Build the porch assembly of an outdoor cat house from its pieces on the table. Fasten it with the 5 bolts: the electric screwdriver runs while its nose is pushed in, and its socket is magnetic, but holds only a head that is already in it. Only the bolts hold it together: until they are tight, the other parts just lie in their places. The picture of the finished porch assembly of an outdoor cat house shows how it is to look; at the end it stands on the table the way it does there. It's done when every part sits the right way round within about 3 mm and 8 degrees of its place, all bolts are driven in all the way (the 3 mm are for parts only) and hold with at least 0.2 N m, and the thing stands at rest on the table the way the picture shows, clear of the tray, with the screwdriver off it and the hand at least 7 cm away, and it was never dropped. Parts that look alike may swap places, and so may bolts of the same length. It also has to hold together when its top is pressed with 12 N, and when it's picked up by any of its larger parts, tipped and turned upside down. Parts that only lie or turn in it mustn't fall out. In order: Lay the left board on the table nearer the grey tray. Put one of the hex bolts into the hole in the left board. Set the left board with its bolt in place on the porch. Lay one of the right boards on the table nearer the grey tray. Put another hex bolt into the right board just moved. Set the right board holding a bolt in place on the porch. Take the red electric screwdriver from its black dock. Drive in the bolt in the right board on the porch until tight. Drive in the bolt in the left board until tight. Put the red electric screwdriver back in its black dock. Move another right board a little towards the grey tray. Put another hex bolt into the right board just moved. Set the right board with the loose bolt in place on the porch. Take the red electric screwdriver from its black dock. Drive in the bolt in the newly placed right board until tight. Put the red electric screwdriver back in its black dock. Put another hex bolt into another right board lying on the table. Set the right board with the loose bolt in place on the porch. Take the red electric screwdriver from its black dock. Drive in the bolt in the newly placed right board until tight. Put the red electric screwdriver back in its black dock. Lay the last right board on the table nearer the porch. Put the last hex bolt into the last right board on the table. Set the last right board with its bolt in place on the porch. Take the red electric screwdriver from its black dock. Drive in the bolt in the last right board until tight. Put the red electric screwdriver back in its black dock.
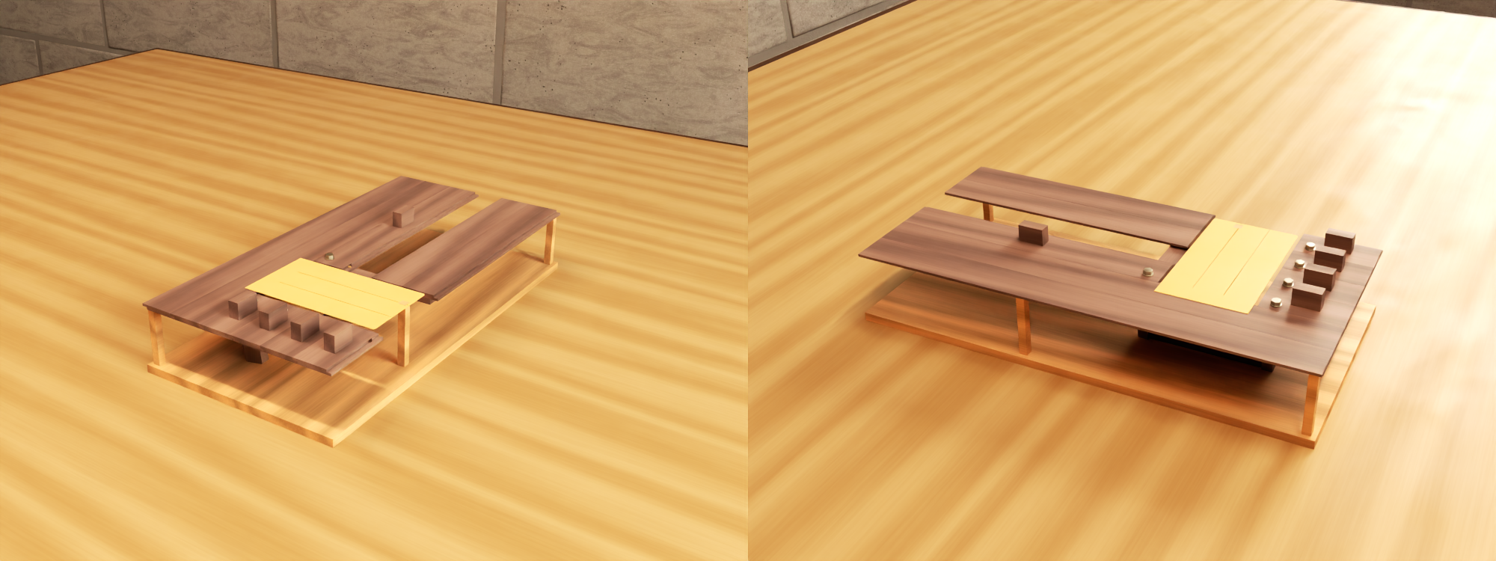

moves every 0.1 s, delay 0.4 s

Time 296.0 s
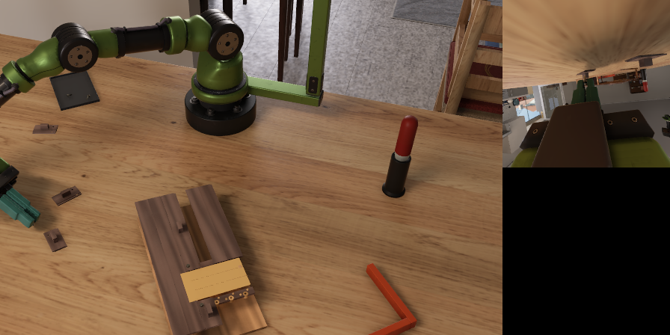C542 R396704436577550461546500589006e414643493

R505501498
R505501498
R504500497
R504500497
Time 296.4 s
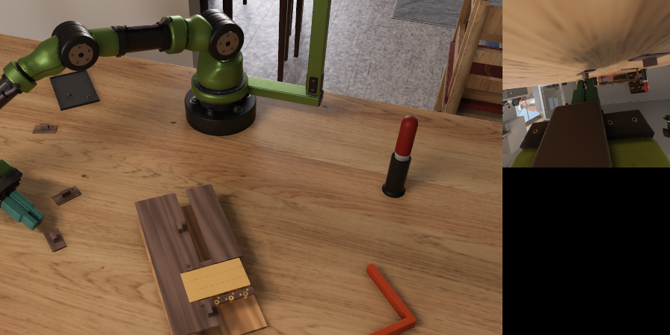C542 R398704435577550461546500589006e414642492

R505501497
R505501497
R505501498
R505501498
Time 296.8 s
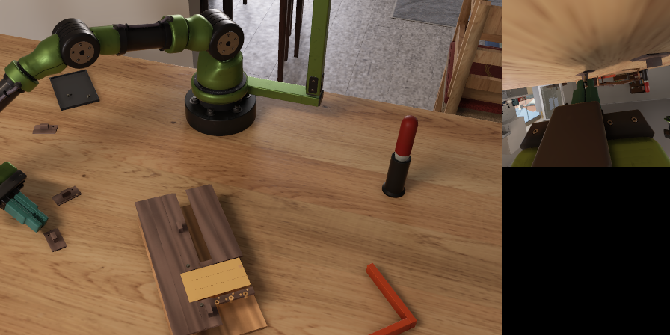C542 R400704434577550461546500589006e415640491

R504502498
R503502498
R502502499
hold
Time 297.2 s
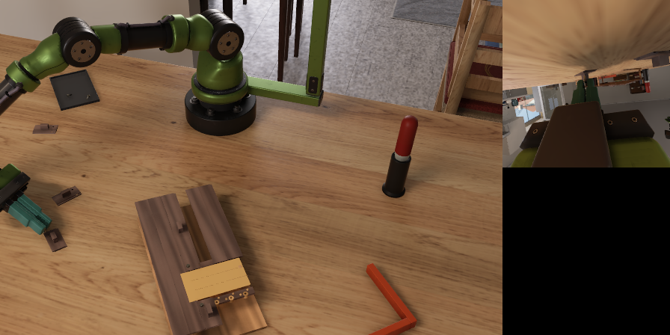C542 R402705433577550461545500589006e416639491

R501502500
R500502500
R500502500
R500502500
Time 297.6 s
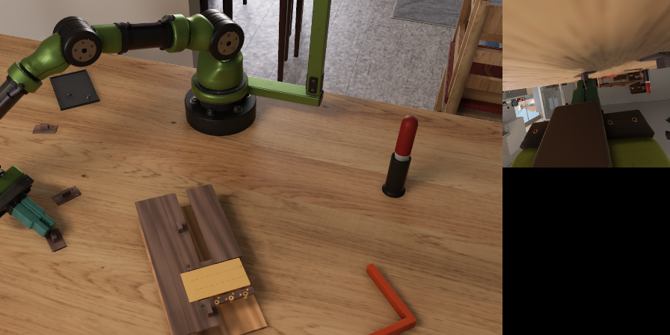C542 R403706432577550461546500589006e416638490

R500503500
hold
R500500500
hold
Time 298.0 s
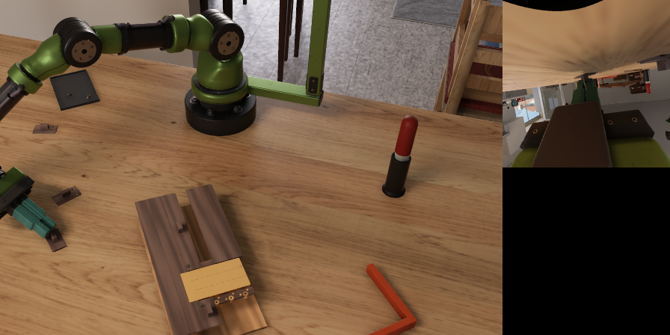C542 R404706432577550461545500589006e416639490

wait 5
R500500500499500499500
R499500500498500497500
R499500500498500496500
R499499500498500496500
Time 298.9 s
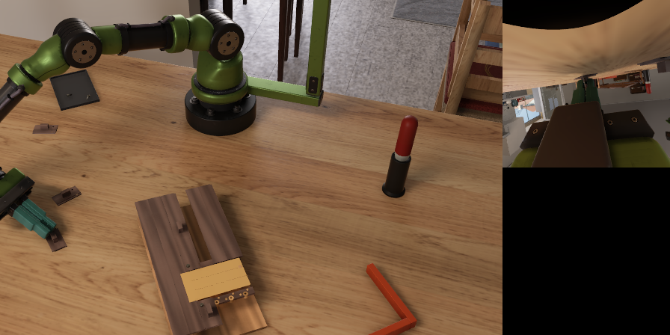C542 R404707432577550461546500589006e416639490

R499500501498500496500
R499500501498500496500
R500499500498500495500
R499499500498500495500
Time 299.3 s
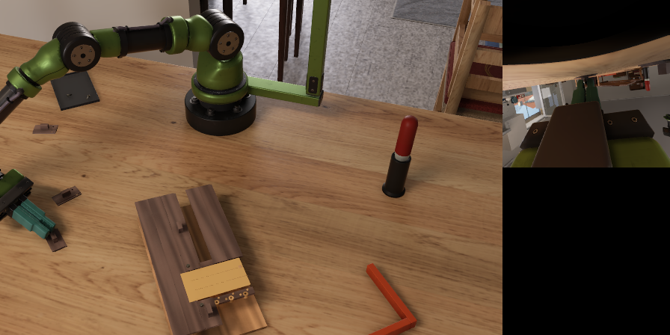C542 R403707432580545460545500589006e415642491

R499500501497500496500
R499500501497500497500
R500500500499500498500
hold
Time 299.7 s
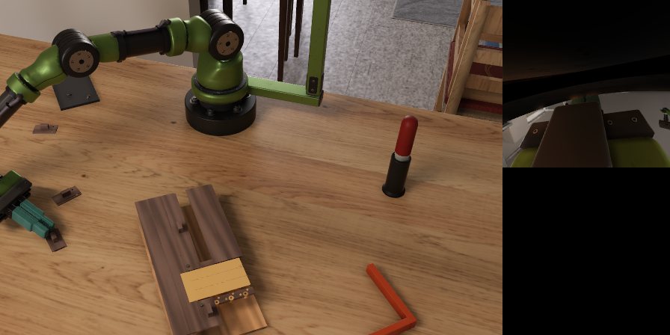C542 R403706432583538458545499589006e413647492

hold
hold
hold
hold
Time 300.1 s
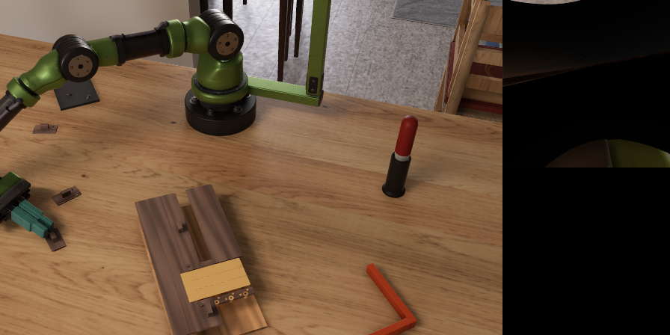C542 R403707433584534458545500589006e413649493

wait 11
R500500500500500500514
R500500500500500500506
hold
hold
hold
hold
hold
R499499500
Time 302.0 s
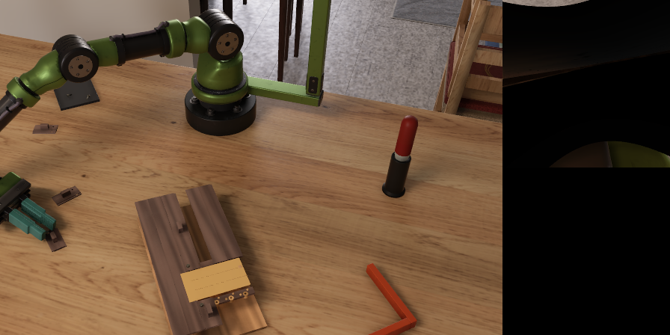C542 R403707433584534458545500589015e413649493

R499498500
R499495501
R498492501
R498490501499499501500
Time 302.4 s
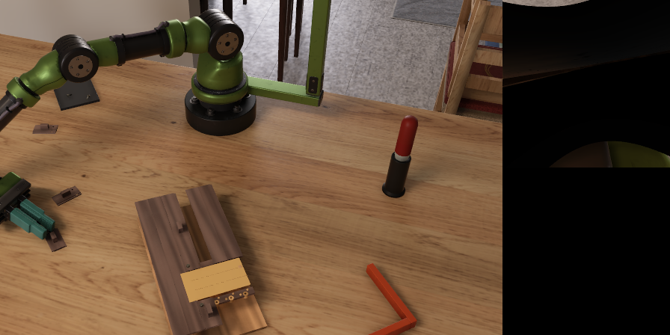C542 R403706433584534458545500589012e413649493

R498489501497498504516
R499489501494495508500
R501490500490492513500
R502491499487489518500
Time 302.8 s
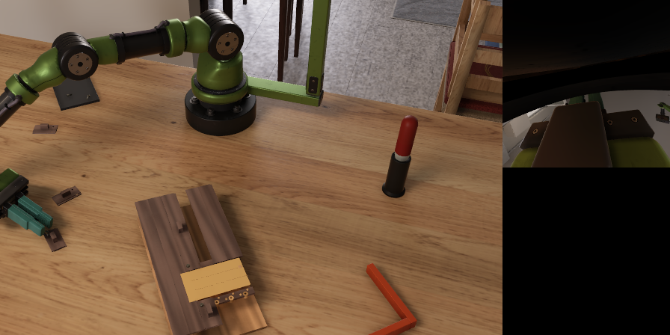C542 R402703433584535458545500589012e413647493

R503491498485487522500
R503492498484485523500
R502493498485484522500
R502495499486483521500
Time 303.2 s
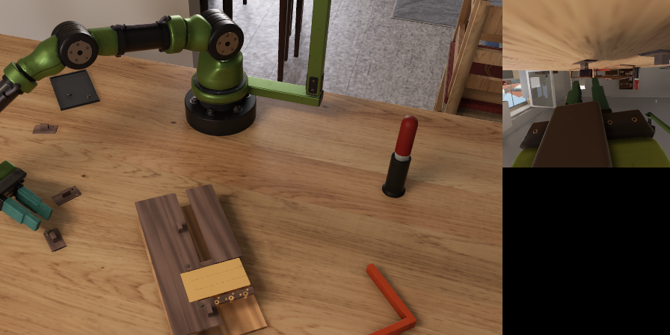C542 R402700433582542461536517592028e413642493

R502496499486481521500
R502498498487480521500
R502499498488480521500
R502499499489479520500
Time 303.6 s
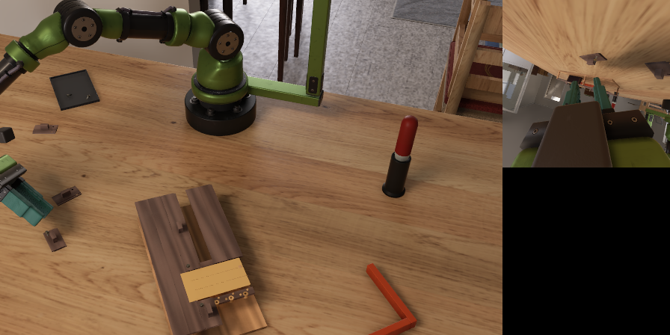C542 R403696432573560466505545589028e417630493

R501500499490477520500
R501500499490476519500
R502500499491476518500
R502499499492475518500
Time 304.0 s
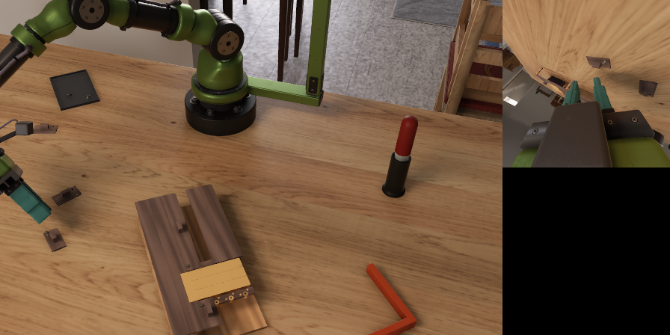C542 R404695432559576474458556571028e423620493

R501499499494474518500
R500500499495474517500
R501502499496474516500
R501503499497473515500
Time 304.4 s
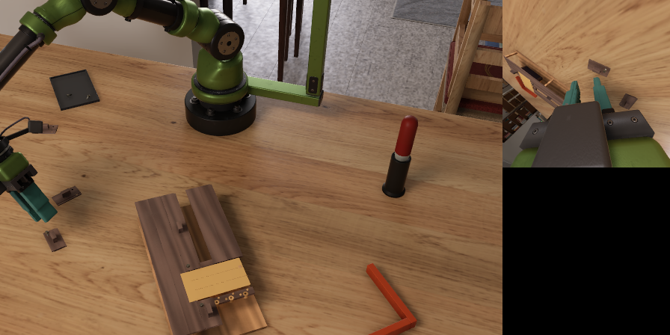C542 R405695431546587481426550546028e427615493

R501504498498472515500
R501506499499472515500
R501507499500472514500
R501508499501473513500
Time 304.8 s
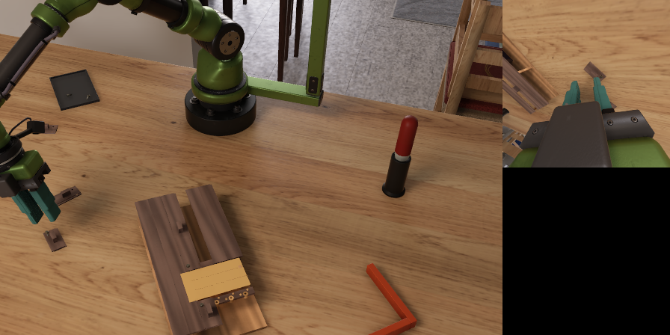C542 R405696431527596490404528503028e433609492

R501509499502476512500
R500511499502482509500
R500512500501488505500
R500511500501494503500
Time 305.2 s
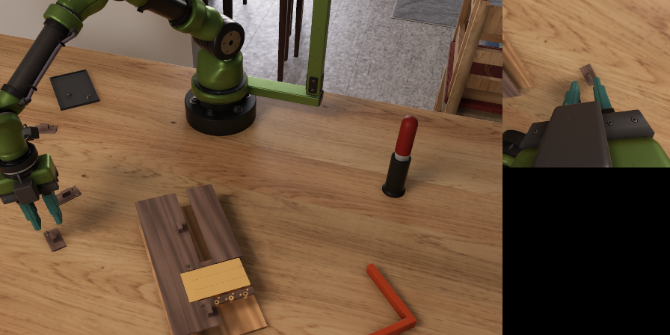C542 R405699430509600497408508463028e437607490

R501508500
R500504500500500500500
hold
hold
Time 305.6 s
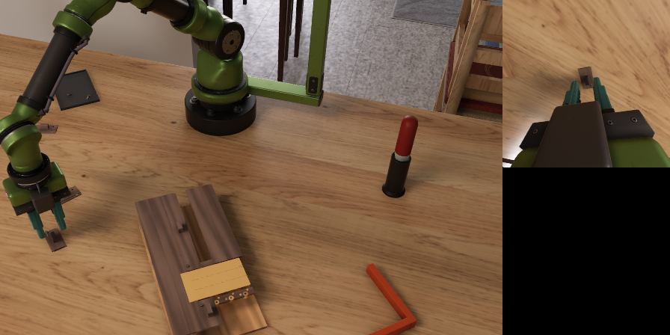C542 R405703430500600500416500445028e438607489

hold
hold
R500500500
hold
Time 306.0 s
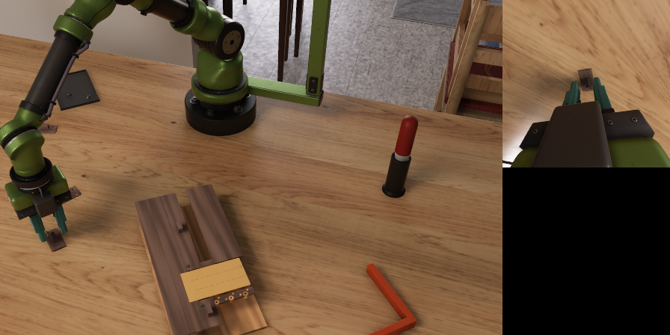C542 R405705430500600500417500445028e438608488

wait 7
R500500500500500500490
R500502500
R500505500
R500509500
R500511500
R501510500
R500508499
hold
R500501500
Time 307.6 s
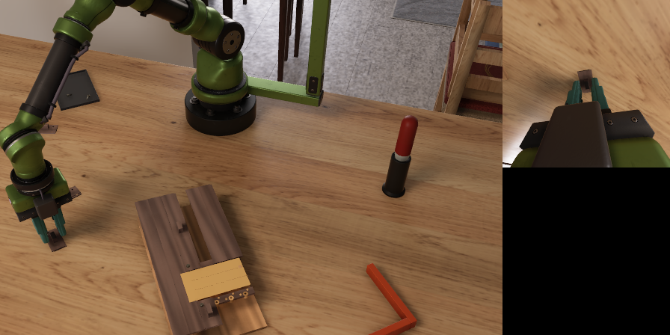C542 R405707430500600500417500445018e437609487

R500500500500500500482
hold
hold
hold
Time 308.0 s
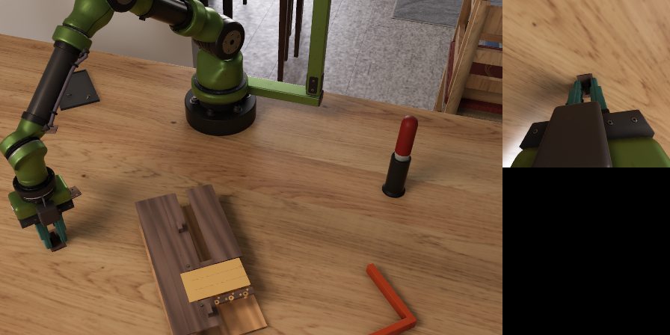C542 R405710430500600500417500445018e437610486

hold
hold
hold
hold
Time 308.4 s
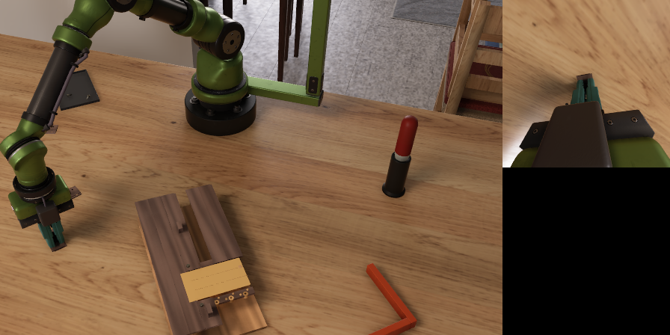C542 R405710430500600500417500445007e437610486

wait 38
R500499500
R500497500
R500493500
R501490500
R504487497500501500500
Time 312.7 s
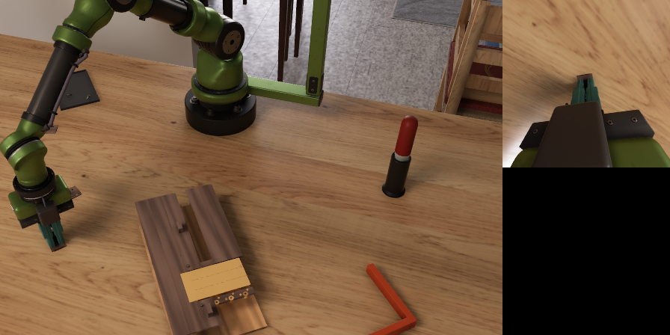C542 R405710430500600500417500445007e437610486

R510485494
R519483489500501500500
R528482485500502500500
R535483481500503500500
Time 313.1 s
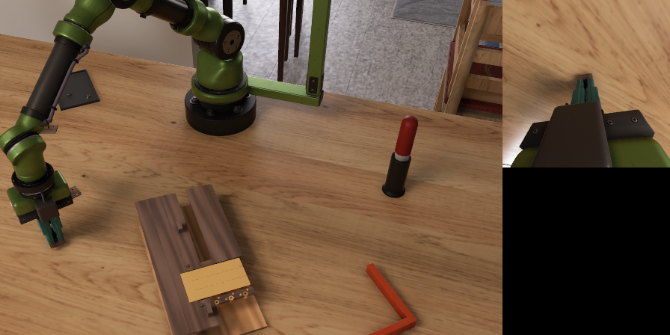C542 R406706429500600500416500445007e438608487

R539483478500503500500
R542485477500503500500
R542487476500503500500
R542490476500503499500
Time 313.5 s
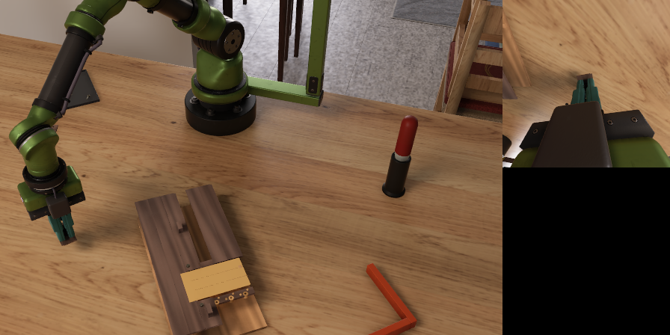C542 R415700424500600500415500447007e443605487

R543492476500503499500
R543492476500503500500
R543492476500503500500
R542493477500503500500
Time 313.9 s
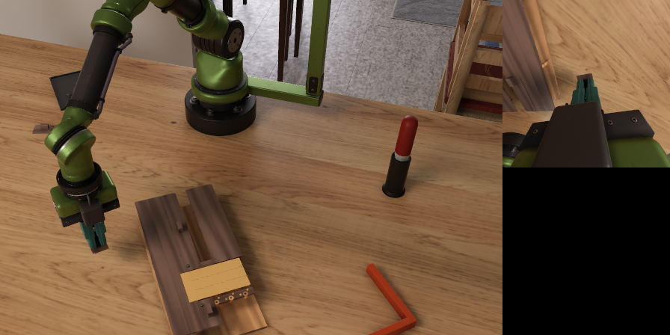C542 R433693414499600500413500451007e452603483

R542494477500503500500
R543495476500503500500
R543497476500503500500
R542499476499503500500
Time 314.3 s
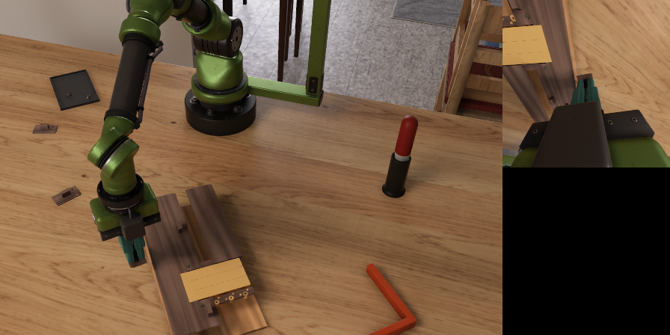C542 R454690403500600501410500456007e462606476

R542501477499503499500
R538505479500503499500
R533508482500502500500
R525511486
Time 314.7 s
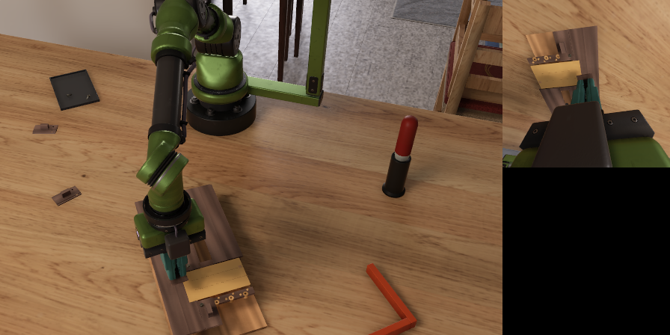C542 R473688393499600501408500460007e471612468

R516513491499501500500
R508512495
R503508498
R501504500
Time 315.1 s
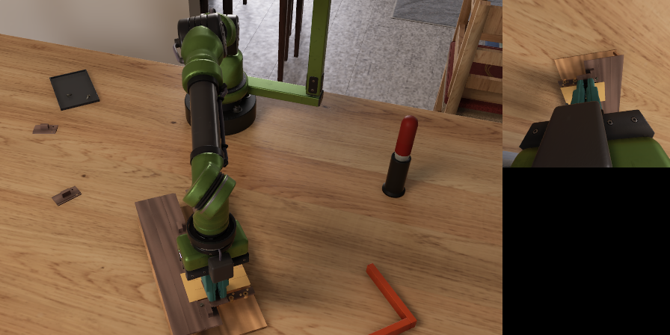C542 R486690386500600501407500463007e478620463

hold
hold
hold
hold
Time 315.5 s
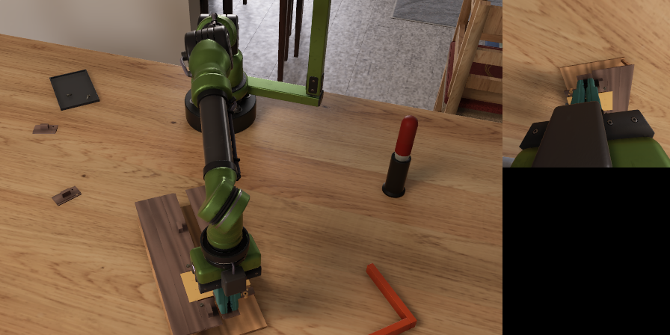C542 R489695384500600500407500464007e480625460

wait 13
R499501500
R498503500
R498505499500501500500
R498505499
R499505500
R500505500
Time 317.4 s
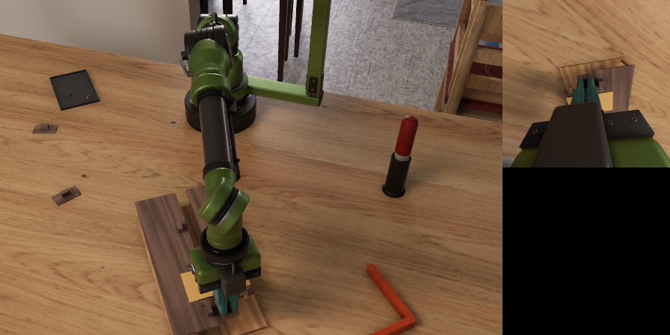C542 R489695384500600500407500464007e480625460

R500504500
R500503500
hold
hold
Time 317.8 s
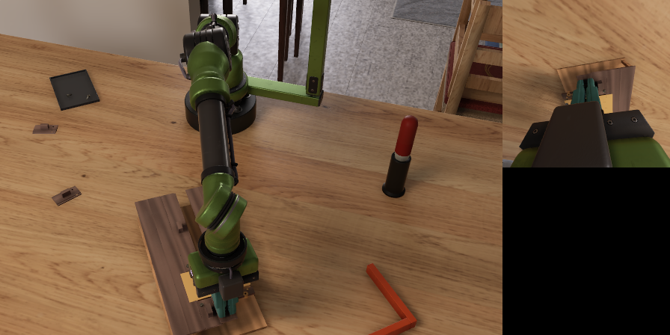C542 R488698384500600500407500464007e480626460

hold
hold
hold
hold
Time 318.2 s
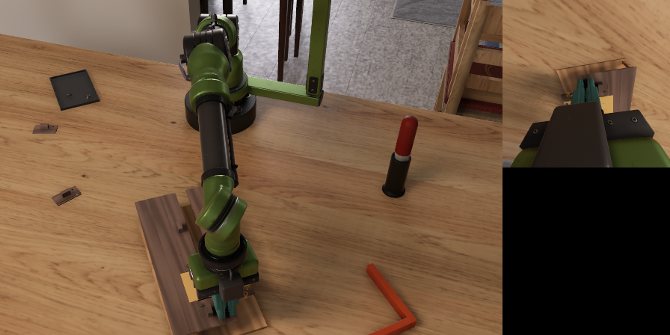C542 R488698384500600500407500464007e480626460

hold
hold
hold
hold
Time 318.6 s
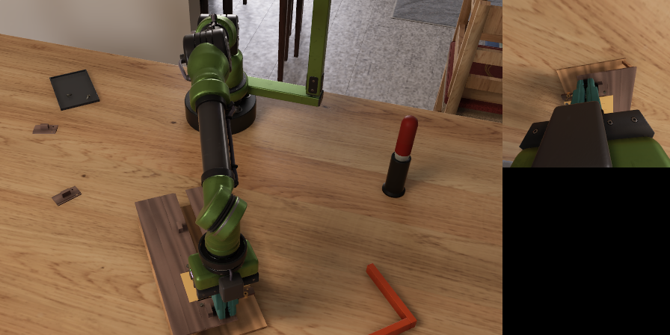C542 R488698384500600500407500464007e480626460

hold
hold
hold
hold
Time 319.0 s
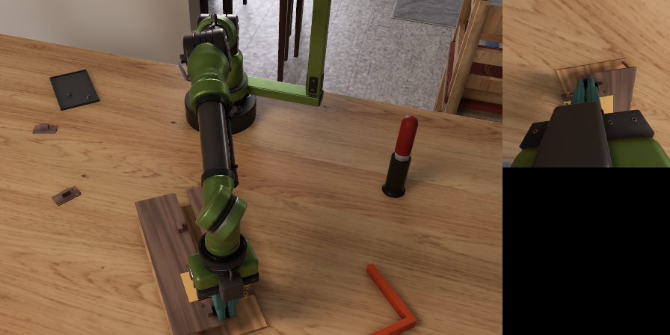C542 R488698384500600500407500464007e480626460

hold
hold
hold
hold
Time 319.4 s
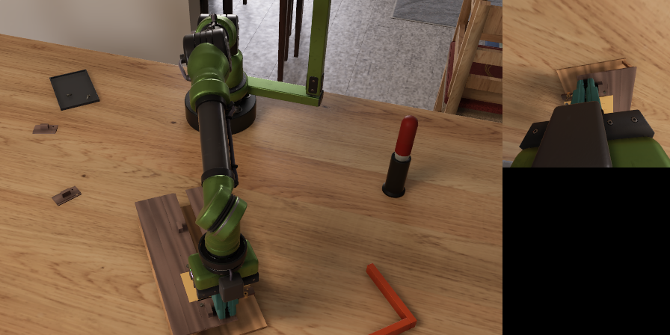C542 R488698384500600500407500464007e480626460

hold
hold
hold
hold
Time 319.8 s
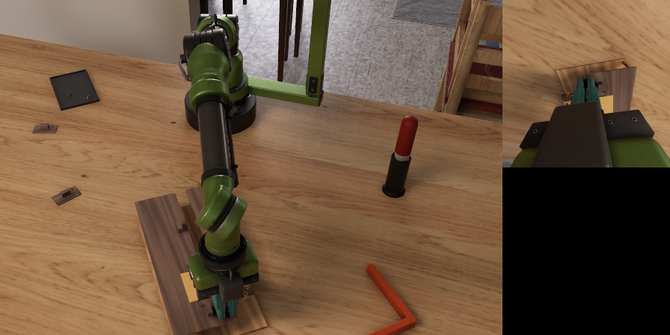C542 R488698384500600500407500464007e480626460

hold
hold
hold
hold
